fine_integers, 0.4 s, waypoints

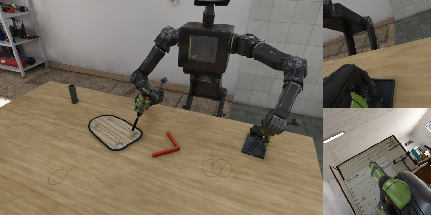R 612 -99 220, 80 60 0, 53 -71 47, 0, tips 66 95 80, 21 33 69, 6 29 61, -11 27 61, -29 44 74. L 398 391 11, -8 13 -99, 88 47 -1, 3, tips 18 -34 106, 18 -60 108, 6 -43 74, -10 -40 66, -21 -39 60. Base. Camera 1330 255 728, -78 -32 -54, -38 93 0
61237,-9872,21967,-18176,-11512,-21359,0,6616,9483,7953,2132,3312,6867,552,2936,6058,-1087,2727,6120,-2867,4432,7427,39757,39132,1087,-15529,-25748,-1099,299,1763,-3364,10633,1817,-6007,10798,632,-4319,7415,-968,-3996,6613,-2141,-3880,5974,0,0,0

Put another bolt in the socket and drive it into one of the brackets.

61245,-9885,21993,-18221,-11559,-21318,0,6415,9538,8059,2137,3494,6545,536,3245,5841,-1157,2997,5727,-2873,4395,7228,39784,39186,-2,-15756,-25633,-1117,278,1769,-3449,10663,1813,-5964,10787,628,-4331,7438,-970,-3988,6610,-2105,-3883,5914,11,7,2
